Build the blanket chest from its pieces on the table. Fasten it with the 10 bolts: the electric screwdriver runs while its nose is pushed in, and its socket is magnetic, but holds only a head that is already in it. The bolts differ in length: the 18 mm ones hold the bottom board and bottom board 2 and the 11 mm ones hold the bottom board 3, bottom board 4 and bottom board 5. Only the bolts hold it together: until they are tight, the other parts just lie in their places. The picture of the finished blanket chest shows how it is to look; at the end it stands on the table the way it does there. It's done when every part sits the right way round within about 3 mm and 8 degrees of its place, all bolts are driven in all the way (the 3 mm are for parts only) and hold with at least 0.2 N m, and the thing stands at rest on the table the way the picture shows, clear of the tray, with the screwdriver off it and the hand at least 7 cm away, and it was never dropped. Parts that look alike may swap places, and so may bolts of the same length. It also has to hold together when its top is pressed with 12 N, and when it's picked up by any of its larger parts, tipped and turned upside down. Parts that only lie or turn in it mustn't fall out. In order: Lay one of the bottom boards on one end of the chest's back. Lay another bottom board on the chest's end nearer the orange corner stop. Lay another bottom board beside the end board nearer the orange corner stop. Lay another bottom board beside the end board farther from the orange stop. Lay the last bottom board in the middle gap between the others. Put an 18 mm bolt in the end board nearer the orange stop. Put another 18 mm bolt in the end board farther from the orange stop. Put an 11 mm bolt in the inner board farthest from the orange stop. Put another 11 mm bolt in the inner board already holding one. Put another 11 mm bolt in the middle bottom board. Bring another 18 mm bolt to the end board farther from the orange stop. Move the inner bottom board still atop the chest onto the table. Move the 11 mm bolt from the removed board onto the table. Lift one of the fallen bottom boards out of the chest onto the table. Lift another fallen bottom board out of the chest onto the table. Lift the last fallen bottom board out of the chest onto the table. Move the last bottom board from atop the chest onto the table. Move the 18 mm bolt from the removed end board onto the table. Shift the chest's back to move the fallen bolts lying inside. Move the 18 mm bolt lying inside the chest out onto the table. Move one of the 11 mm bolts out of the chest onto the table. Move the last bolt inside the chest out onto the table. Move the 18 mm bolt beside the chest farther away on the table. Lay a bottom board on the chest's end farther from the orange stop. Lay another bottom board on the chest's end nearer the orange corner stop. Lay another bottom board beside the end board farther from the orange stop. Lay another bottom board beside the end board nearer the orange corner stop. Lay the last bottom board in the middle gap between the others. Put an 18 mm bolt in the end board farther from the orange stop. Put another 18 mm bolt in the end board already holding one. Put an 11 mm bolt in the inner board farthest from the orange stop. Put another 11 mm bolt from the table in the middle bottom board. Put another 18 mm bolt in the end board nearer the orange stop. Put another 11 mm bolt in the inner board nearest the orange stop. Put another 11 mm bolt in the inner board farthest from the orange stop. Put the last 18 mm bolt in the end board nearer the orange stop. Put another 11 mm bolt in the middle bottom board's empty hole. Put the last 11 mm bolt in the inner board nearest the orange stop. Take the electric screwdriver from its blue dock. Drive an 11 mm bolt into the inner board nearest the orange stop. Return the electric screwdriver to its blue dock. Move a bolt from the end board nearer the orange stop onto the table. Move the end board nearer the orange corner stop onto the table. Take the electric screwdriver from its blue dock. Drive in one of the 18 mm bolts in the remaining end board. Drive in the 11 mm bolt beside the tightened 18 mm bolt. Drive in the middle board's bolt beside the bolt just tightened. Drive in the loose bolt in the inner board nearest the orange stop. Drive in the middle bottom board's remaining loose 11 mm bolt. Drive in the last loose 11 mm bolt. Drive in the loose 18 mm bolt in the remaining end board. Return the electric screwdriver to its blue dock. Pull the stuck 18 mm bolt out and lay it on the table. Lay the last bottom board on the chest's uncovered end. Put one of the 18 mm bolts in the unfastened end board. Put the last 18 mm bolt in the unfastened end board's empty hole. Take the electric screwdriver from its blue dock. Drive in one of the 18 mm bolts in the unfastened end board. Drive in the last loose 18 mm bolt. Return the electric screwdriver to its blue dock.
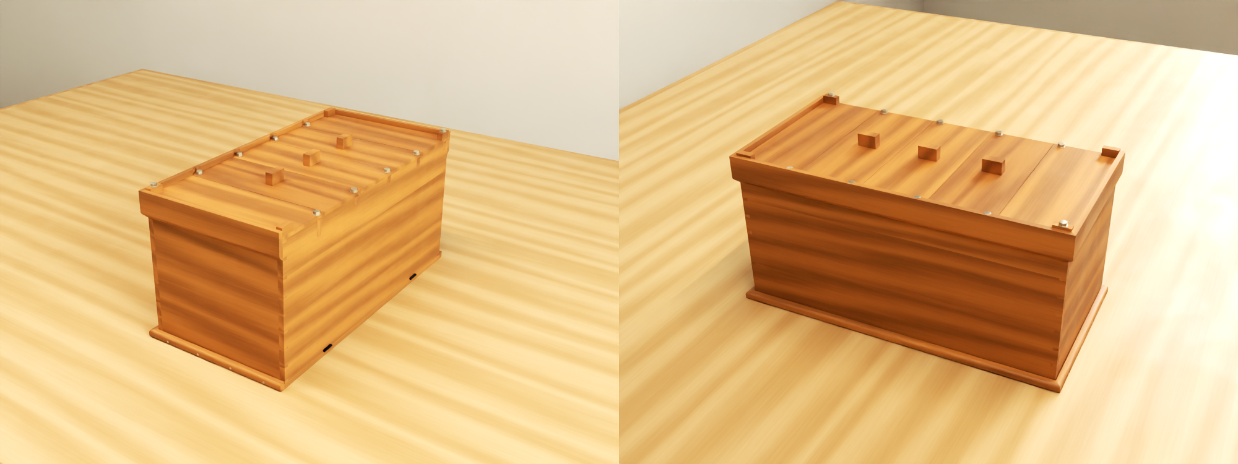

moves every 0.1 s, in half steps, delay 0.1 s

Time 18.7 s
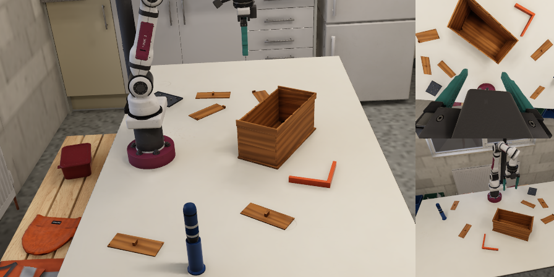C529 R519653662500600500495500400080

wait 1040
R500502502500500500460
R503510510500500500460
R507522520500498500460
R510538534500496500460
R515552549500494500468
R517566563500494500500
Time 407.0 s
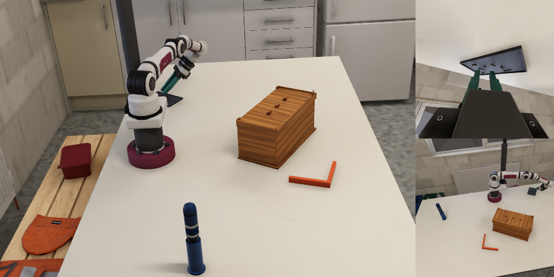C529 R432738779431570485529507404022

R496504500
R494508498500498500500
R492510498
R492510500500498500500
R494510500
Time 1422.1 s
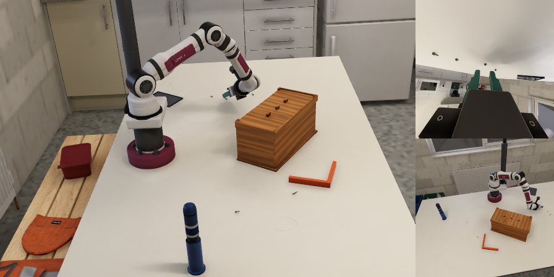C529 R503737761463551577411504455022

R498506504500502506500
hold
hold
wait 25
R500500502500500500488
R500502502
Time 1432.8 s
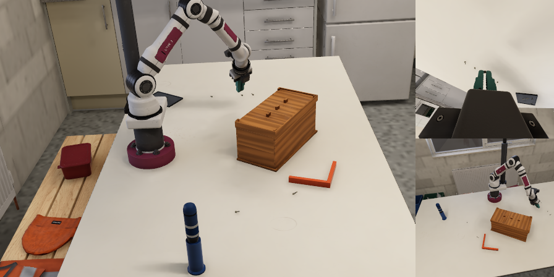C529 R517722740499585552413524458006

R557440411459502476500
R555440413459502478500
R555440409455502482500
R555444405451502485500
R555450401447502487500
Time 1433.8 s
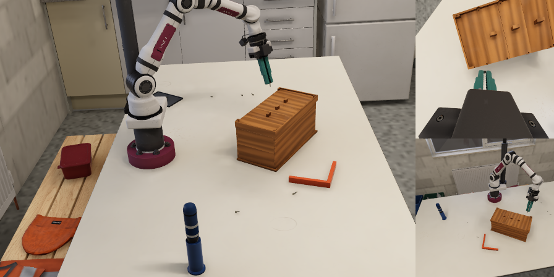C529 R542699695522595477418505443006

R507520482484500499500
R504516494
R502510498
R500506500
hold
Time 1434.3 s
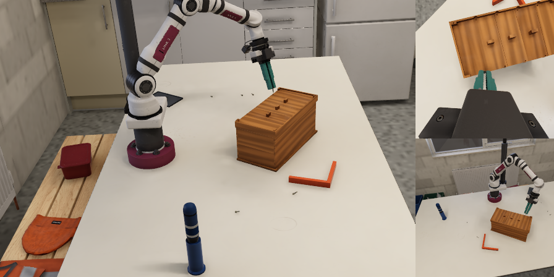C529 R544703692522592468418500443006

hold
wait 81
R500500500498500502500
R500502500
R500502500496502506500
R500502502494500508500
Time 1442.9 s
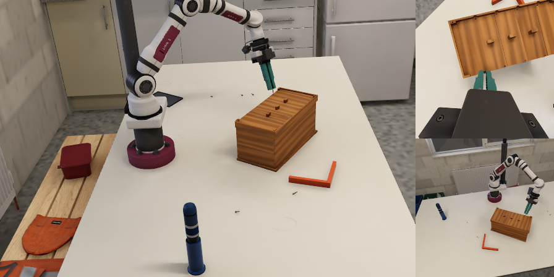C529 R544703692521592467418498443006

R500502500493500510500
R500502500495500510500
R502502498495500510500
R502500500492500508500
R502502500492500508500
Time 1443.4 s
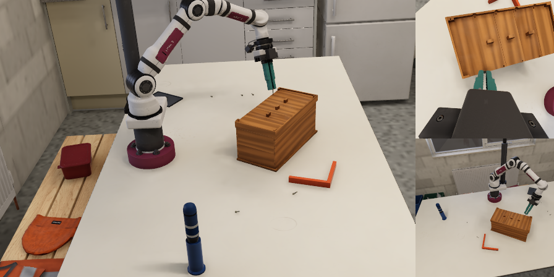C529 R544704692511591461418486444006

R502502500494500506500
R500506500498500504500
R498508502
hold
R500504500
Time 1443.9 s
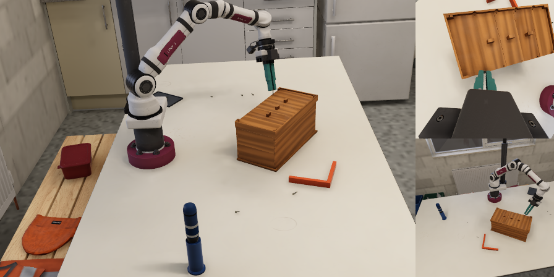C529 R544705692508591459419482444005

hold
hold
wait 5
R500500500500500500508
R500504500
R500506500
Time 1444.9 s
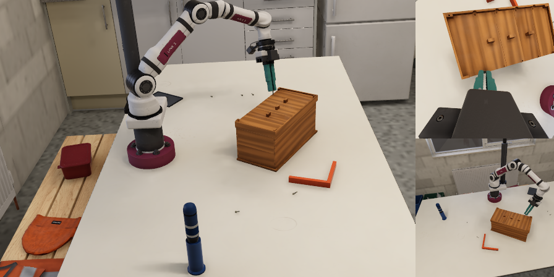C529 R544705692508591459419482444006

R500506500
R500504500500500500515
R500502500500500500506
hold
R500492502
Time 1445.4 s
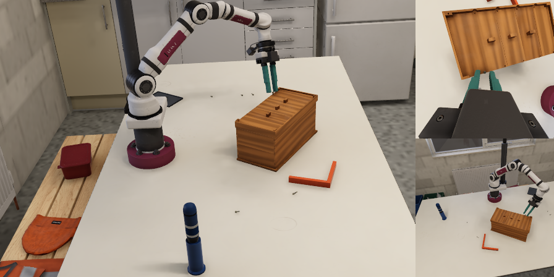C529 R544706692508591459419482444021

R502484502
R502478500
R500478500
R500480500
R500486500
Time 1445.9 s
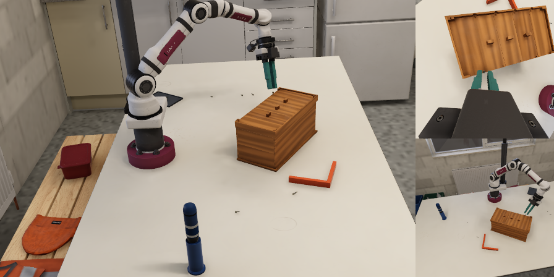C529 R544702692509591459419483444012

hold
hold
hold
hold
hold
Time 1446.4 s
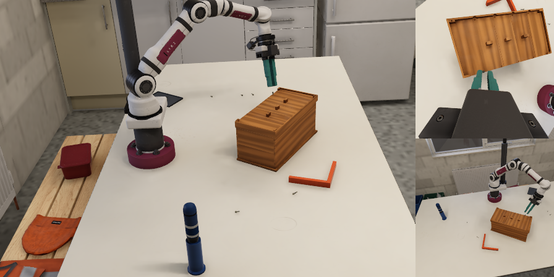C529 R544701692508591459419482444012

hold
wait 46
R498500500500500500510
R498496504504500500500
R499492514510502497500
R498486528522504497500
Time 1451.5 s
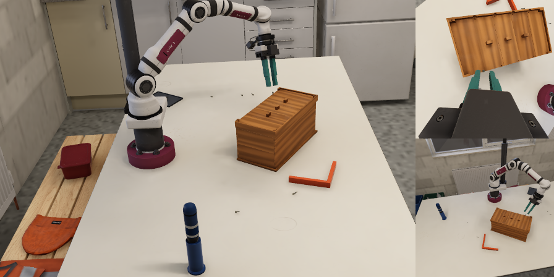C529 R544700693509592461419484444022

R496486544534504496500
R494494566544506496500
R487506585550508497500
R483520595552508501500
R483534597552508503500
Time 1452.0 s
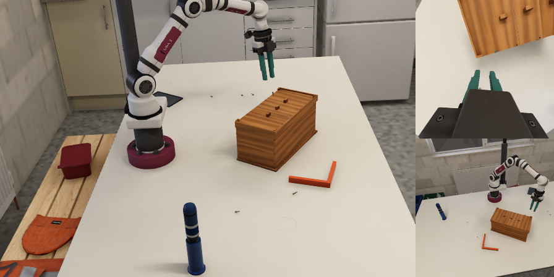C529 R542699709510599493416505447022

R485546595550508505500
R487552593547506509500
R489556587545506512500
R488558583543506514500
R484562583541506514500
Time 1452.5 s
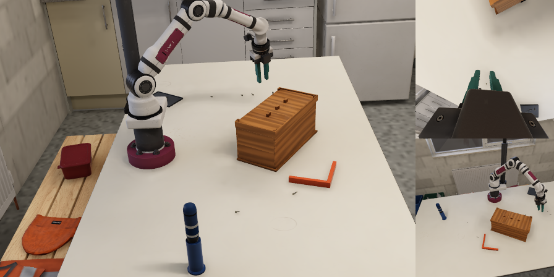C529 R538711732504595532411518457022

R483564587541504516500
R483566585541504520500
R482566581541504524500
R482564579541502526500
R484558577544502528500
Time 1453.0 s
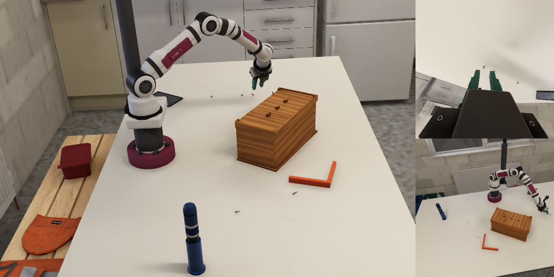C529 R534728754490578562407514467022

R486548569542502530500
R489536559536500528500
R494522540527500523500
R497514522519500515500
R501508510510500507500
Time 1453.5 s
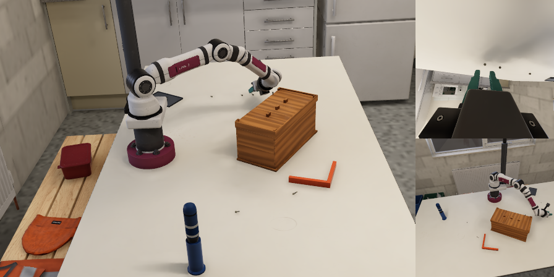C529 R531737768474553581405501469022

hold
hold
hold
hold
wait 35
R498500500500500500488
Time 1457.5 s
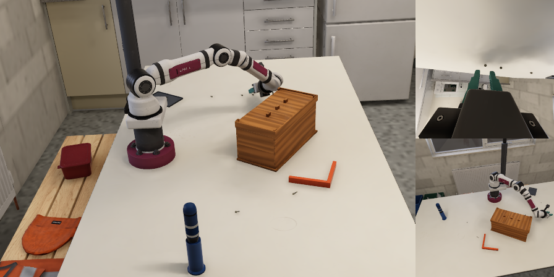C529 R532738769473550582405500469022

R498502502
R498506506
R498510508
R496512508
R496514508
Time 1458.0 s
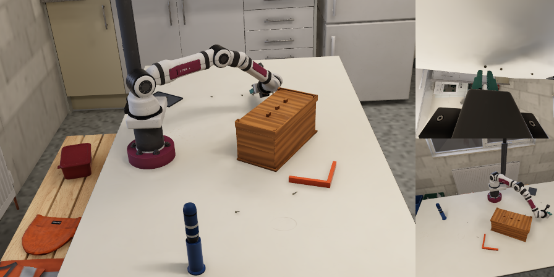C529 R531739770473550582405500469010

R498514506
R498512502
R500510500
R500506500
hold
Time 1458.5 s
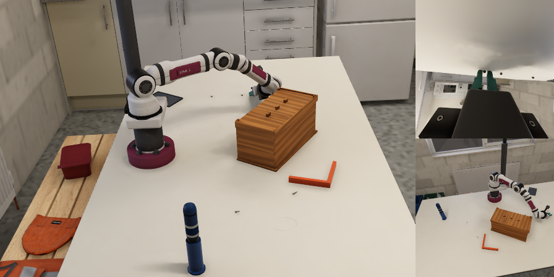C529 R530742771473550582405500469010

R500504500500502500490
hold
hold
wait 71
R500500500
R500492500
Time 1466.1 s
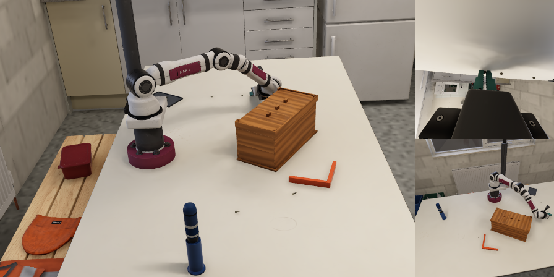C529 R531742771474549583405500470006

R502476498498500498500
R506456496498500494500
R510434491495500490500
R511416487493500488500
R511404481491500486500
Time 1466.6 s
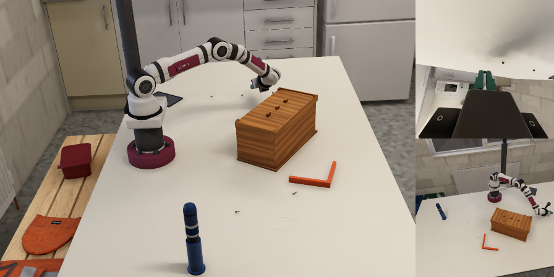C529 R532729770478554581405506471006

R511396479489502483500
R515394473487502481500
R518396467485500481500
R522400459485500483500
R524404455485500481500
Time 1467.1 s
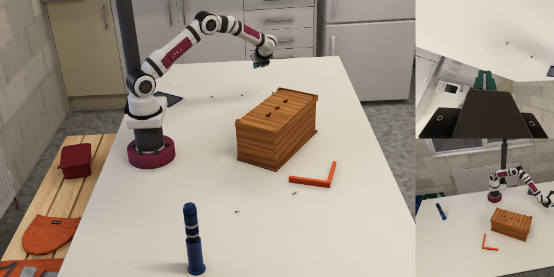C529 R536705763488564576406517471006

R527408448483500479500
R535410444479500477500
R541414436477500477500
R542420426477500477500
R544428420475498477500
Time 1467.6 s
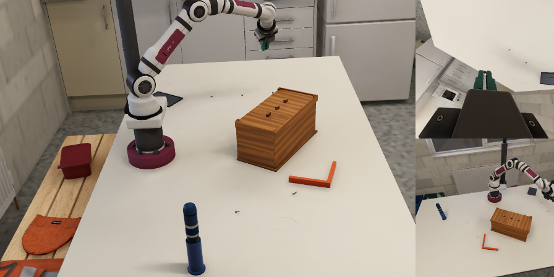C529 R544682748502577564410530467006

R548436417471498478500
R549448413467498478500
R553462407465498478500
R557480403463496480500
R561496399461496482500
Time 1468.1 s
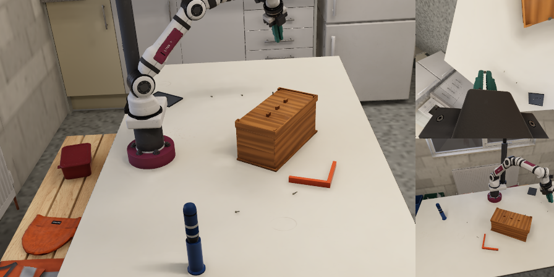C529 R556669726517589542418537456006

R558512397459496484500
R552526395457496486500
R548540397455494488500
R547554405456494492500
R543566412456494494500
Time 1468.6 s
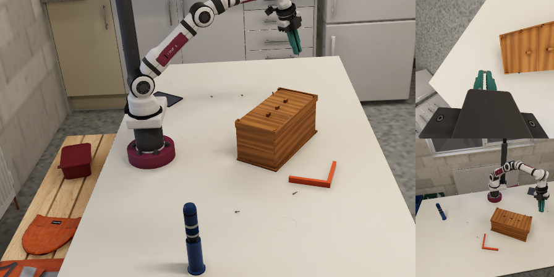C529 R570675700527596510425527440006

R536574418456494496500
R528578428458494500500
R523578445464496502500
R520570459472498502500
R515558475482498501500
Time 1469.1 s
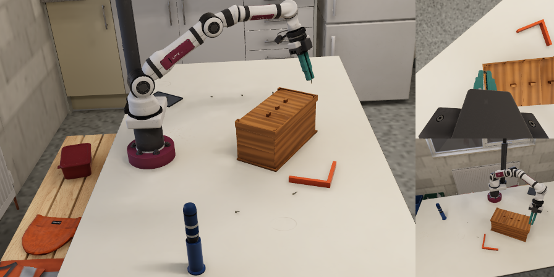C529 R578694682527594479428505430006

R507542490490498501500
R504526500
R502512502498500500500
hold
hold
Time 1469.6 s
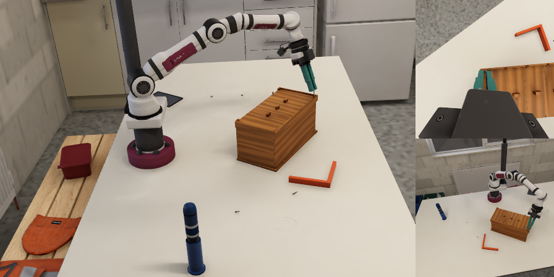C529 R579702680527592473429500430006

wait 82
R500500500502500498500
R502500500504500498500
R502502500506500498500
R502506500508500498500
R502506500
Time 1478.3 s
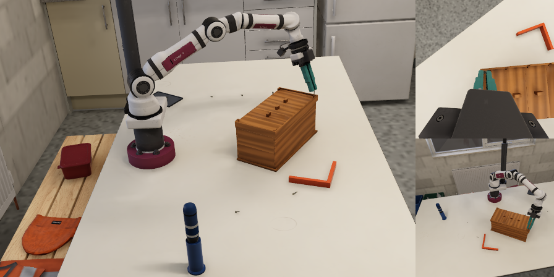C529 R580702680529593475429503430006

R502506500502500498500
R500506500
hold
hold
hold
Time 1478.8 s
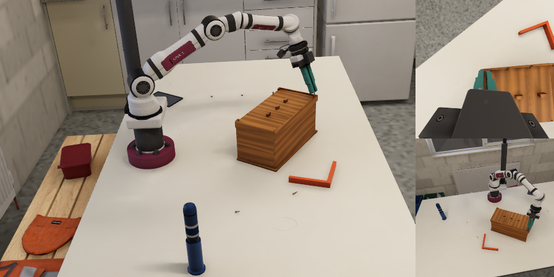C529 R580703680530593477429505430006

hold
hold
hold
hold
hold
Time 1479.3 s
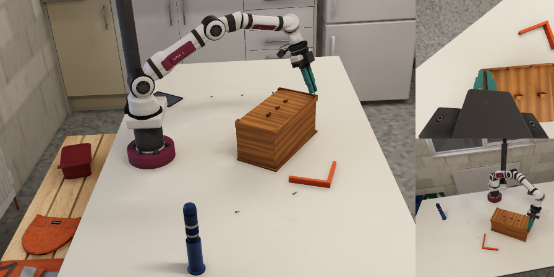C529 R580703680530593477429505430006

R500502500500500500508
R500504500
R500508500
R500510502
R500508502500500500514
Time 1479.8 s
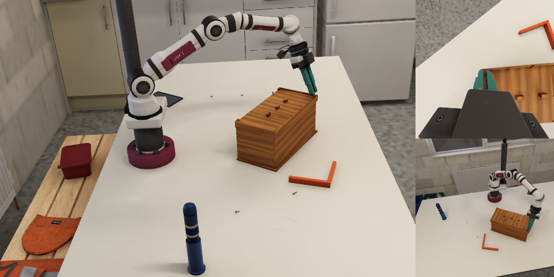C529 R580705680530593477429505430006

R500504500500500500506
hold
R500496500
R500490502
R502482500
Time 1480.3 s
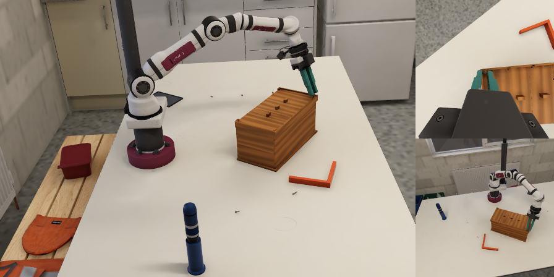C529 R580705680530593477429505430012

R502478498
R500478500
R498480500
R498484500
R498490498
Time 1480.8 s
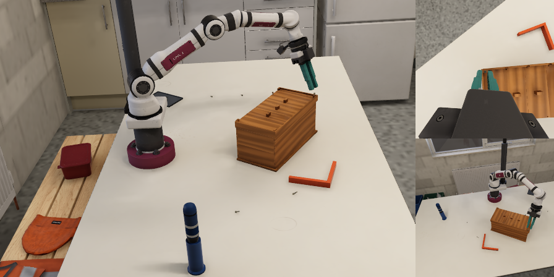C529 R580700680530593477429505430012

R500496500
hold
hold
hold
hold
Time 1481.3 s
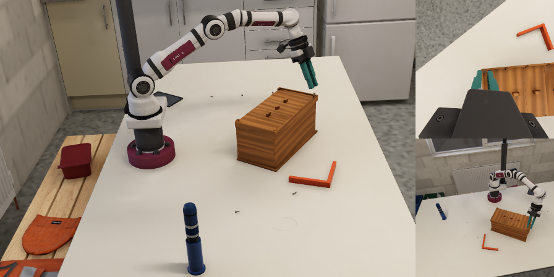C529 R580699680530593477429505430012

hold
hold
hold
hold
hold
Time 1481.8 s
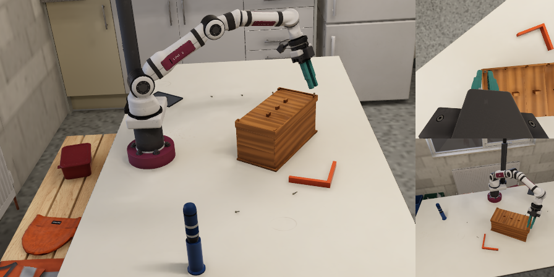C529 R580699680530593477429505430012

hold
hold
hold
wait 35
R498498502500500500510
R496494508506500500500
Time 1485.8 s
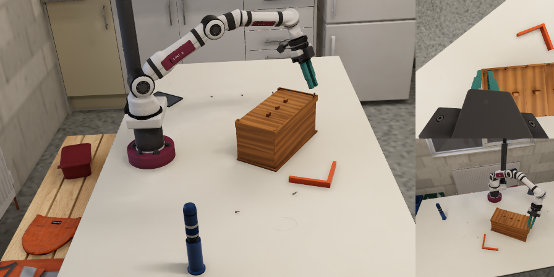C529 R580699680530593477429505430012

R491490521514500499500
R478486541526502501500
R465488562536504502500
R452496581544504504500
R443508593548504507500
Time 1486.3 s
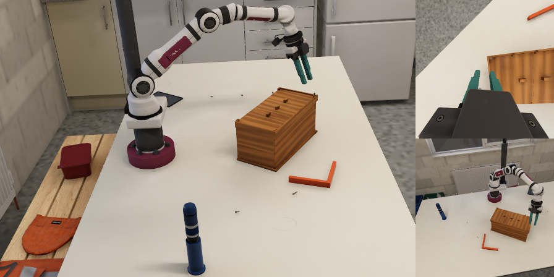C529 R574696690529596495428519434022

R439520595549502509500
R439528591545502512500
R441536589539502516500
R441542591537502518500
R439550589535502518500
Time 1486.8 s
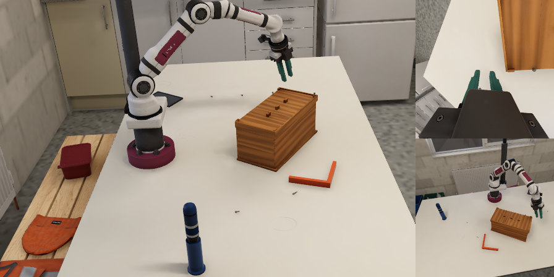C529 R557704717519592533422535447022

R439554585533500518500
R441556587531500520500
R443556587529500522500
R443556587527500525500
R443556587527498527500
